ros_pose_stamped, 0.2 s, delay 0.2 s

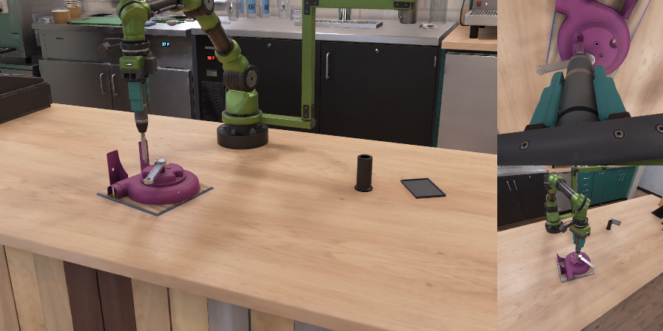R 499 -30 250, 0 0 -100, -97 -25 0, 33. Camera 1647 825 614, -84 -41 -36, -43 90 -2
pose: {position: {x: 0.4988, y: -0.0296, z: 0.2497}, orientation: {x: 0.789, y: -0.614, z: 0.000, w: 0.002}}
gripper: {position: 0.0328}

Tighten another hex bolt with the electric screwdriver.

pose: {position: {x: 0.4994, y: -0.0296, z: 0.2224}, orientation: {x: 0.789, y: -0.614, z: 0.000, w: 0.002}}
gripper: {position: 0.0000}
